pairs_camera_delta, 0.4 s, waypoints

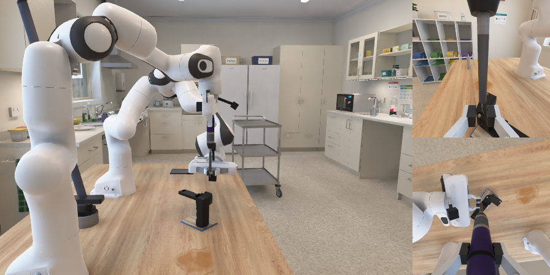R 17 -56 1143, 2 99 15, -13 16 -98, 30. L 19 142 1189, -13 20 -97, -99 -2 13, 14. Camera 524, 0 -99 -16

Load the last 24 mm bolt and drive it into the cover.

R: position x=-15 y=+16 z=-20 rotation rx=-0.2 ry=+0.0 rz=-0.1 grip=-9 | L: position x=-21 y=+19 z=+12 rotation rx=+4.6 ry=+0.1 rz=-0.6 grip=-5
